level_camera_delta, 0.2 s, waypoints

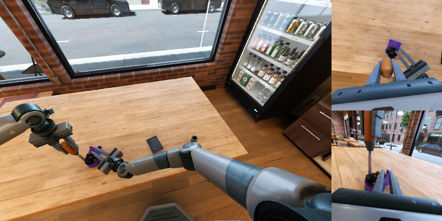R -419 704 330, -86 18 47, 48 0 88, 17. L -472 582 283, 0 100 0, 87 0 49, 34. Base. Camera 778, 0 72 69, 100 0 0

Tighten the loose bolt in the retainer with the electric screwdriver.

R500500500 L500502500500500500490 B500500500
